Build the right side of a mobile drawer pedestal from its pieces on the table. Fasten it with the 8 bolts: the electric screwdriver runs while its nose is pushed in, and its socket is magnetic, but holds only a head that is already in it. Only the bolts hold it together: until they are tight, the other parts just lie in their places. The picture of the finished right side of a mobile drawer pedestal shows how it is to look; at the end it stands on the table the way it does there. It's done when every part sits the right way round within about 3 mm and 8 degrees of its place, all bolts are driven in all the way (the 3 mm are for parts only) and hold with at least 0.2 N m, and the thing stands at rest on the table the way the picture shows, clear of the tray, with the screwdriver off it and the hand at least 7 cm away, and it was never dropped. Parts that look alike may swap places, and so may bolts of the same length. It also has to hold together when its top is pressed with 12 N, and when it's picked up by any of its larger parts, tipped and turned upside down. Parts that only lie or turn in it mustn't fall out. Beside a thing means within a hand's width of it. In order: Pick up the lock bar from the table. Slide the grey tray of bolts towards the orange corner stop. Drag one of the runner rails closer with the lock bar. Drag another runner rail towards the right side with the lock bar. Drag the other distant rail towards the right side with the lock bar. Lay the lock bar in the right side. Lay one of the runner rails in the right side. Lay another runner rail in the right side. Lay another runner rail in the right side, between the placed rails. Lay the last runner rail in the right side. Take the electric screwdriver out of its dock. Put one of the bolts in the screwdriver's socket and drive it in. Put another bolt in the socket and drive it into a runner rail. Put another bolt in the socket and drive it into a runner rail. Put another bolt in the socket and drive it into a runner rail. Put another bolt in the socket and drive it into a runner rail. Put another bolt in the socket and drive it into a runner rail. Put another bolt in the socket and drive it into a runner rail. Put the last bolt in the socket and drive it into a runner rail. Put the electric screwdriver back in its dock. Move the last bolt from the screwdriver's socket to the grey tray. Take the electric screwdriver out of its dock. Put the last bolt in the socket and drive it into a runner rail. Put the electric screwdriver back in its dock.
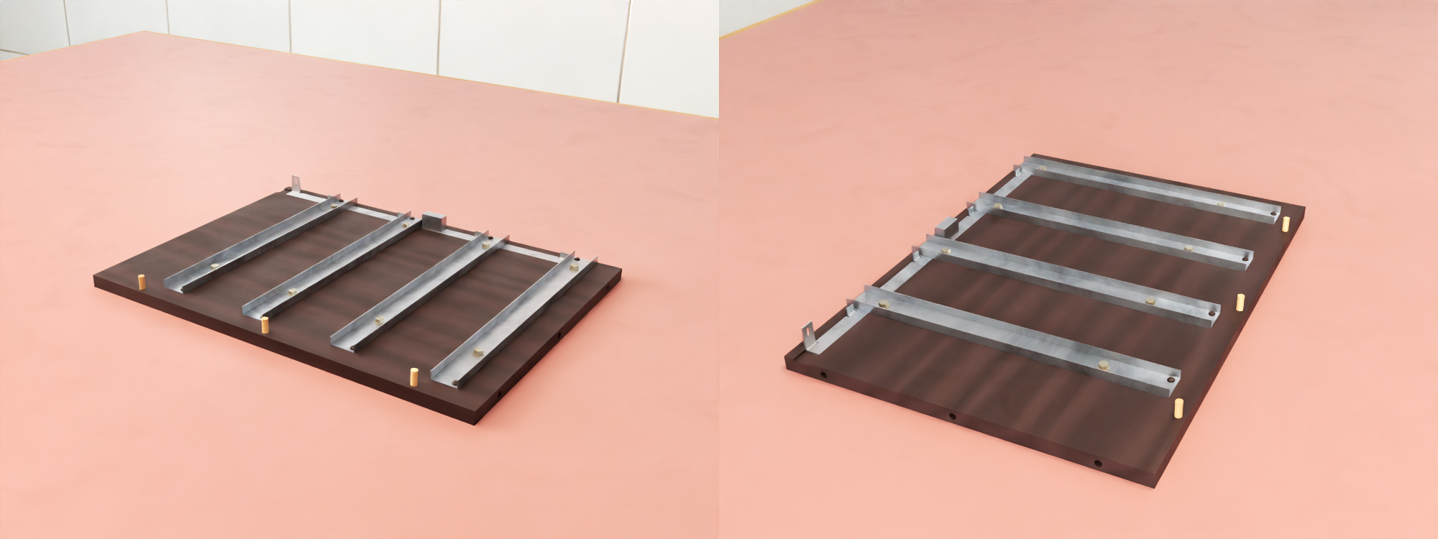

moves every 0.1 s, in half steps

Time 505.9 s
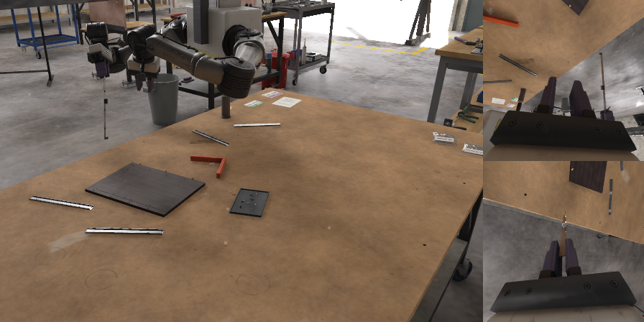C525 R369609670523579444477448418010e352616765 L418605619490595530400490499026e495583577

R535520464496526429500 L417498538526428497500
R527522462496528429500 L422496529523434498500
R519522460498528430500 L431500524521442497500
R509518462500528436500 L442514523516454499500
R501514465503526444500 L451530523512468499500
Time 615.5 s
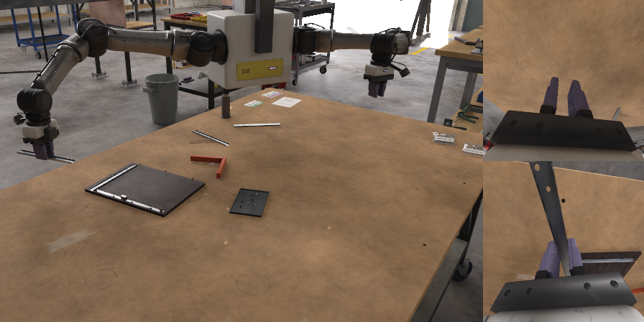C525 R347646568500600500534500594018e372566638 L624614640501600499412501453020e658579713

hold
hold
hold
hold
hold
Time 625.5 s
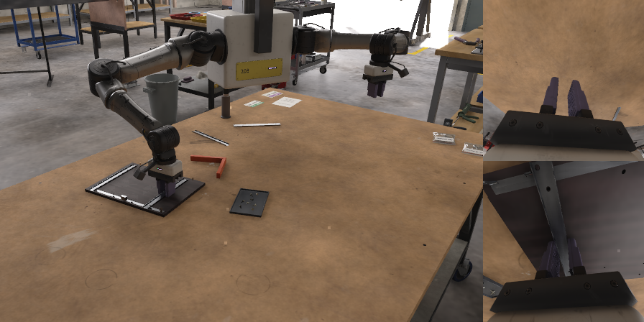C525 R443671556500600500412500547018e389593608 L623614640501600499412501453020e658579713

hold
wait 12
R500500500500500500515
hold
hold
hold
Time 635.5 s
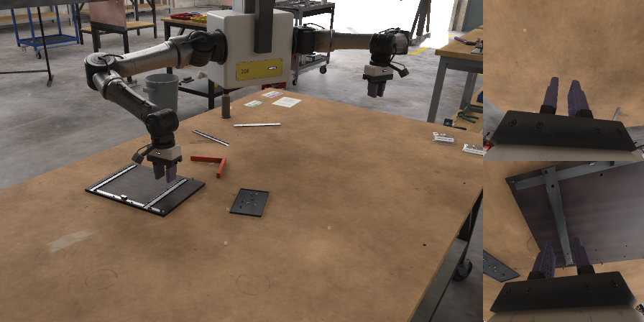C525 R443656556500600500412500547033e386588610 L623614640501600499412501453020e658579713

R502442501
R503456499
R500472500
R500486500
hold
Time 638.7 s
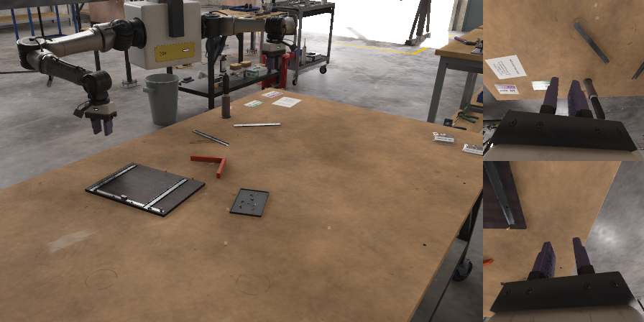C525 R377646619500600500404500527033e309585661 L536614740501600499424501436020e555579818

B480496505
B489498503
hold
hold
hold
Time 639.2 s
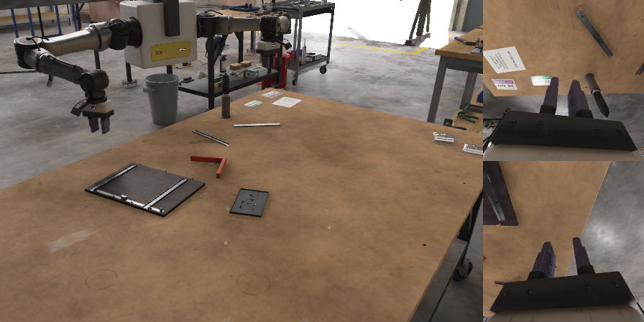C525 R375646622500600500403500526033e306585663 L532614744502600499424501435020e550579823

hold
hold
hold
hold
hold
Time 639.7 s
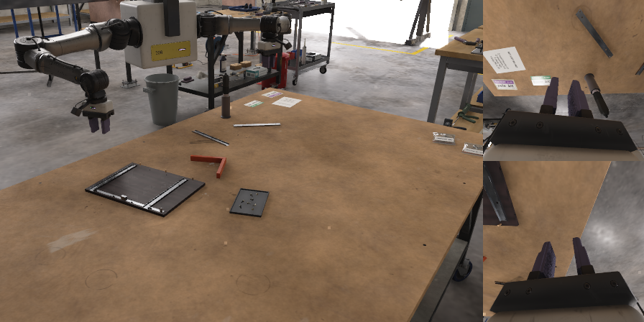C525 R375646622500600500403500526033e306585663 L532614744501600499424501435020e550579823

hold
hold
hold
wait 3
R506500505500498500511
R519500516500494500500
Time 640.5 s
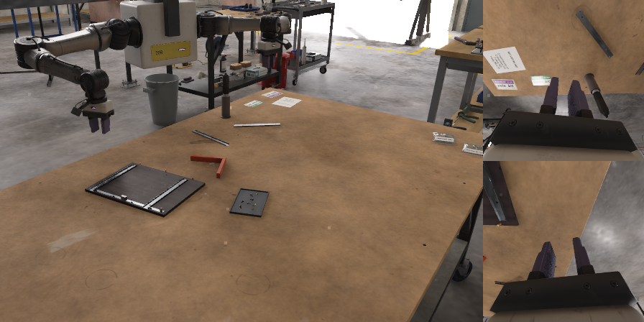C525 R375646623500600500403500526033e306585663 L532614745501600499424501435020e550579823

R539502530500486500500
R560502547500478500500
R576502559500474500500
R580502563500472500500
R580502563500470500500
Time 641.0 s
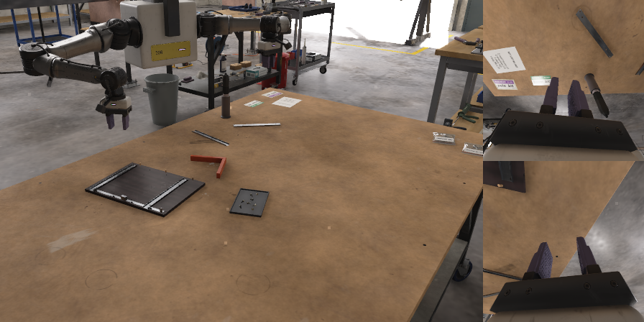C525 R390646635500600500400500507044e313591658 L532614745502600499424501435020e550579823

R582500564500468500500
R583500562501470498500
R580502563501470498500
R578504564500470500500e574534471
R581502566500470500500
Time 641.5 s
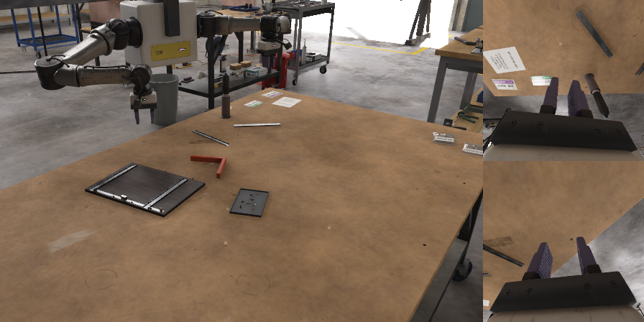C525 R409647649500600499402500482044e330602651 L532614745502600499424501435020e550579823

R584498565500470500500
R584500565500470500500
R583502567500470500500
R585502568500470500500
R584502565501470498500
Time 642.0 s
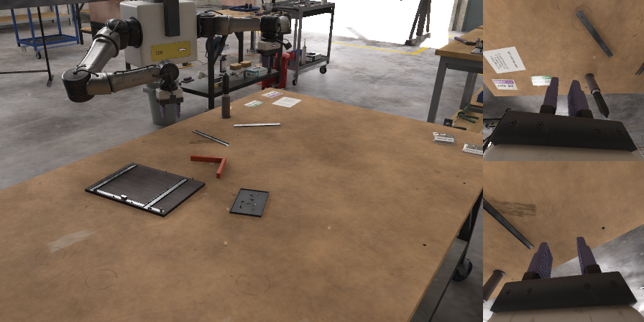C525 R433647668500600499411500454044e356611646 L532614745501600499424501435020e550579823

R582502564503470499500e606518500
R580500563500472500500
R578500560500472500500
R568502553500474500500
R550502540500482500500e562498510
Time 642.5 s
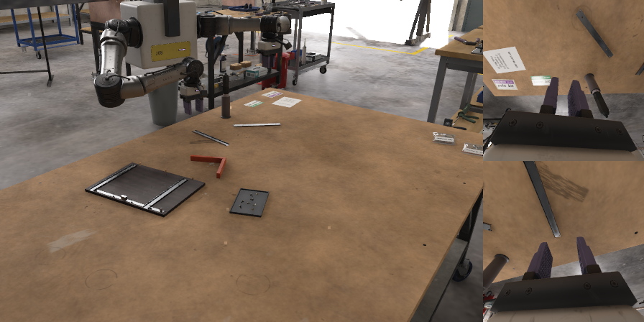C525 R454647684500600500426500433044e382615648 L532614745502600499424501435020e550579823

R530500526500490500500
R513500511e516488499
R504500502501498498500
hold
hold
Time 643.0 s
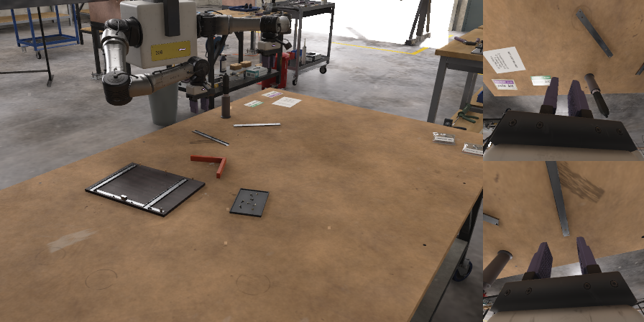C525 R458647687501600500429500429044e387613648 L532614745501600499424501435020e550579823

hold
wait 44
R501506498500500500492
R506518492
R514536485
R521554479500498500500
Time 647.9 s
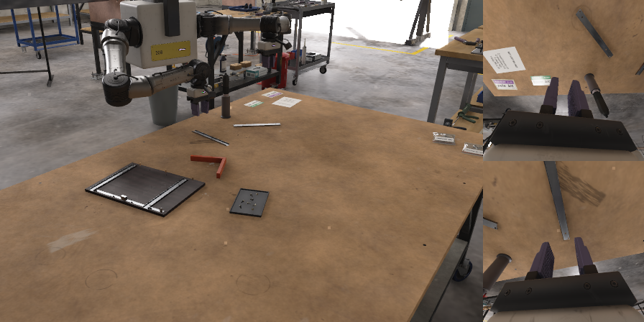C525 R459650686501600500429500429038e387615649 L532614745501600499424501435020e550579823

R526564475
R526564475500498500500
R521556479
R513544486
R508534493
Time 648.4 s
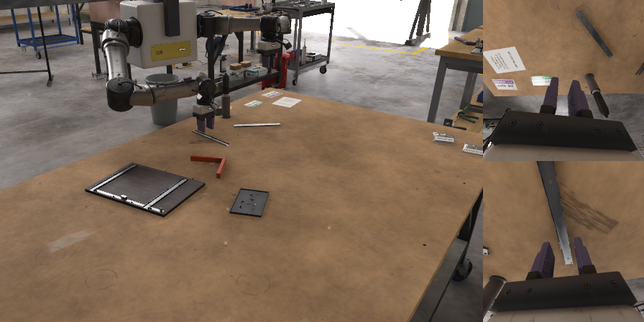C525 R465666680500600500430500428036e388620652 L532614745502600499424501435020e550579823

R504528497
R501526498
R500524500
R499518502
hold
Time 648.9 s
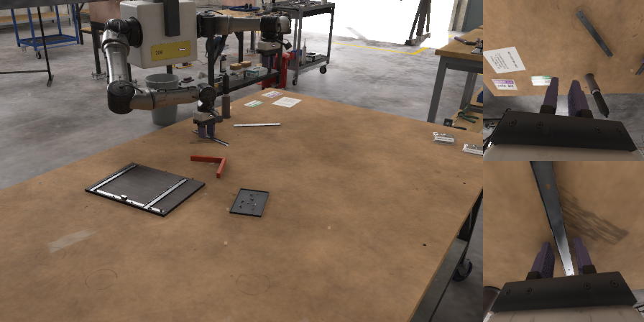C525 R465672680500600500430500428036e388623653 L532614745501600499424501435020e550579823

hold
hold
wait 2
R501500498500498500474
hold
hold
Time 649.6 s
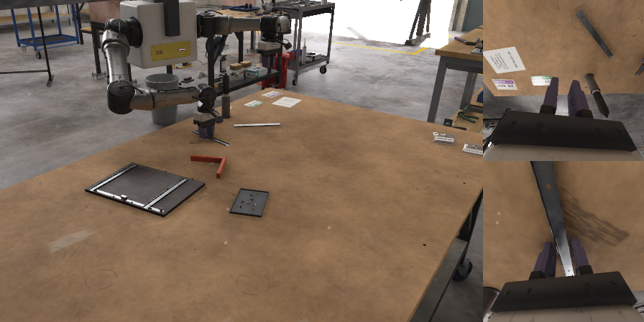C525 R465673680500600500431500428025e388623653 L532614745501600499424501435020e550579823

hold
hold
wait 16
R498496499
R498480499
R501460498
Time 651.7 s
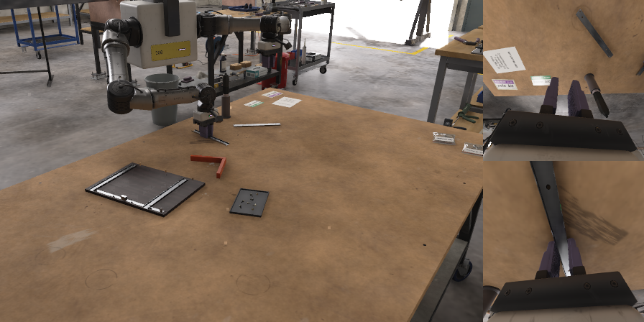C525 R465671680500600500431500428018e388623653 L532614745501600499424501435020e550579823

R503434499
R502416501e509458482
R503410499
R503418499
R502438501500500500500
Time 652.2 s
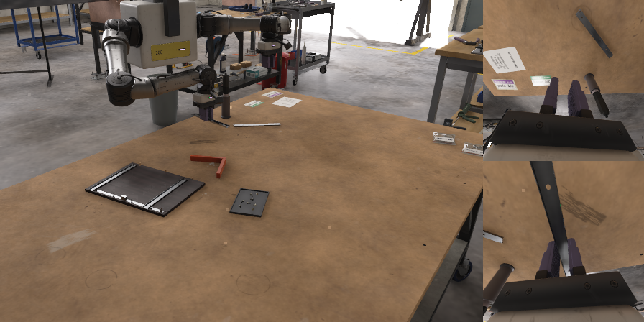C525 R466651679501600500431500428018e390613649 L532614744501600499424501435020e550579823

R499460502
hold
hold
R500500500
hold
hold
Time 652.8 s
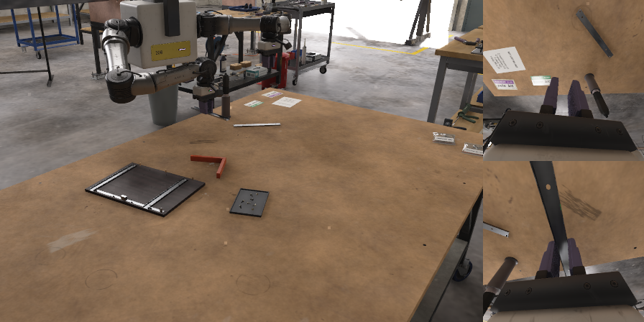C525 R465646680501600500431500428018e391611648 L532614745501600499424501435020e550579823

B503501505
B512502519
B523504538
B531506551
B532506553
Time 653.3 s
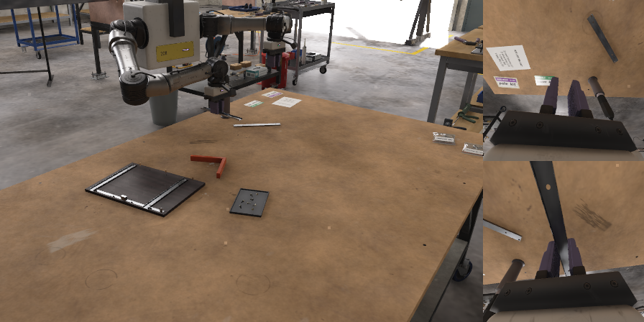C525 R480646680501600500438500422018e409611642 L540614751502600499430501428020e551579831

B527504544
B515501525
hold
hold
R495502502
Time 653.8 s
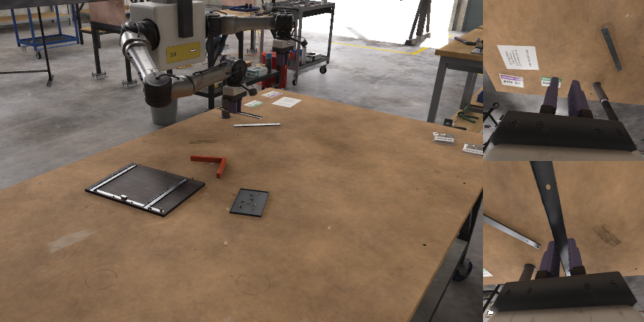C525 R494646682501600500444500417018e426611638 L548614757502600499437500423020e552579838

hold
hold
hold
hold
hold
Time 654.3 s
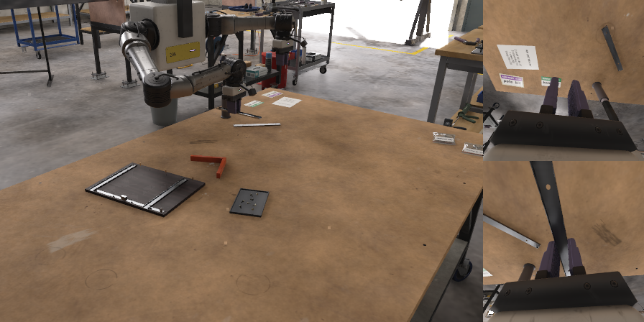C525 R494646682501600500444500417018e426611638 L548614758502600499437501423020e552579838

hold
hold
hold
hold
hold
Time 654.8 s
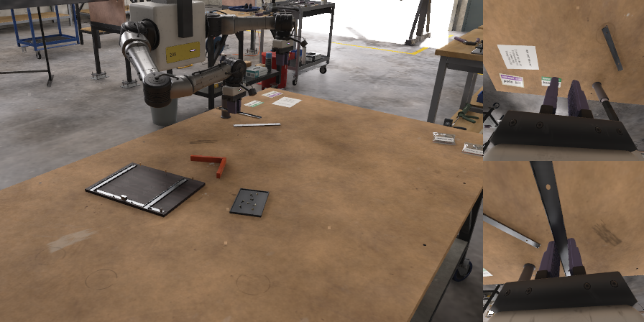C525 R494646682501600500444500417018e426611638 L548614758502600499437501423020e552579838

R496500494500498500500
R486504482500492500500
R472506466500484500500
R455510445500476500500
R445510429500472500500
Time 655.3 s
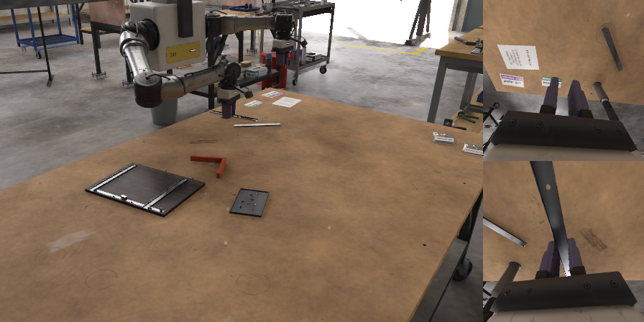C525 R487648674501600500456500410018e418610635 L548614758502600499437501423020e552579838

R439512419500468500500
R438510417500466500500
R439510415500466500500
R441510416500466500500
R442512418500466500500
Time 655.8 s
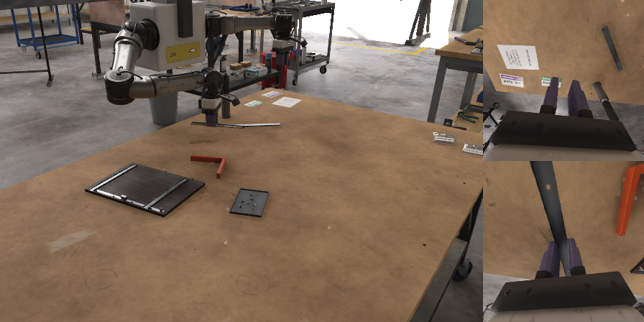C525 R472651652501600500485500401018e395606629 L548614758502600499437501423020e552579838

R442512418499466502500
R441510420499466502500e427472494
R443510421498466499500
R443510419498466499500
R441510420500466500500
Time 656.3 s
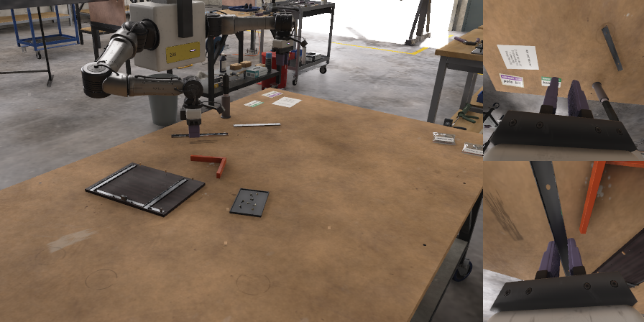C525 R458653633501600499513499401018e376600628 L548614758502600499437501423020e552579838

R441508420500468500500
R441508420500466500500
R441508420500466500500
R441510420500466500500
R443512419500466500500
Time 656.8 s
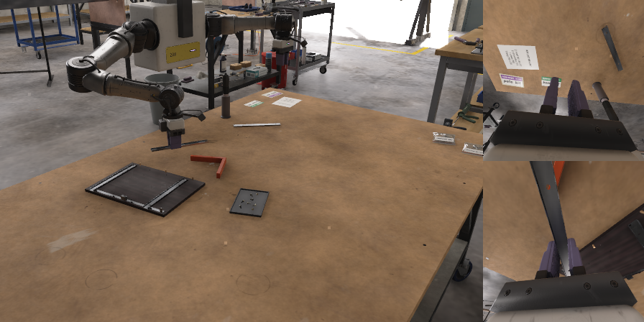C525 R441656611501600500544500410018e363596629 L548614758502600499437501423020e552579838

R443512419500466500500
R442510418498466499500
R440510418498466499500
R439508419500466500500e486488502
R439508419500466500500
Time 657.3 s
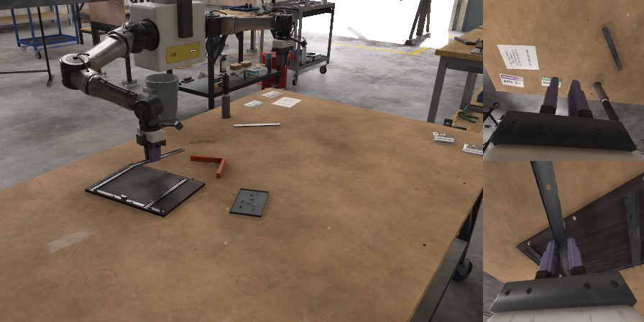C525 R427659592501600500567500426018e358594631 L548614758502600499437501423020e552579838

R440506418498466499500
R441508420497466501500
R444510427499466502500
R453510437500472500500
R467508453500480500500
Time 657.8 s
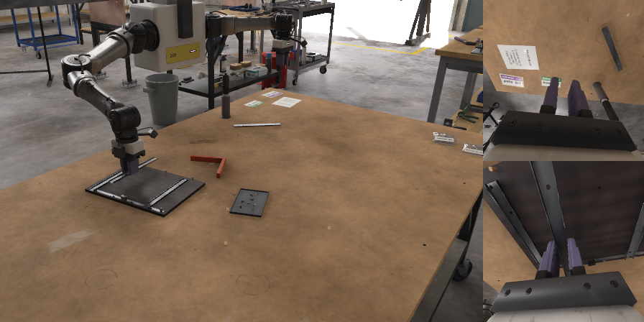C525 R412661572501600500586500448018e359595630 L548614758502600499437501423020e552579838

R481506471498488499500
hold
R496502498499498502500
hold
R502500501500500500500
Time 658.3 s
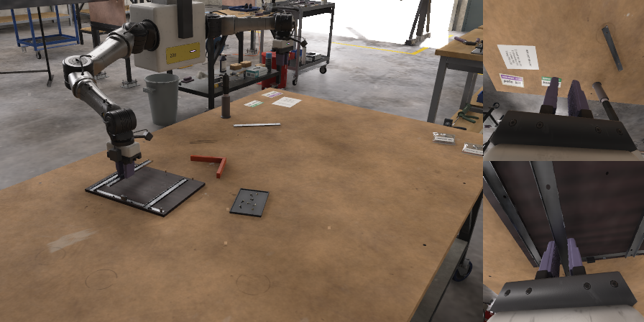C525 R410662568500600500588500453018e360595630 L548614758502600499437501423020e552579838

hold
hold
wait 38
R498514499
R498528499
R499536502
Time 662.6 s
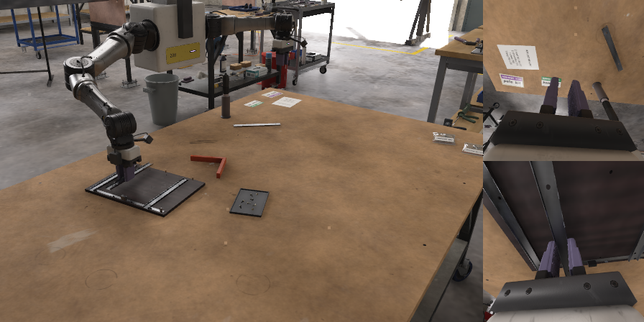C525 R410665568500600500588500453018e361596630 L548614758502600499437501423020e552579838

R501532503
R500522500
hold
hold
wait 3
R502502501
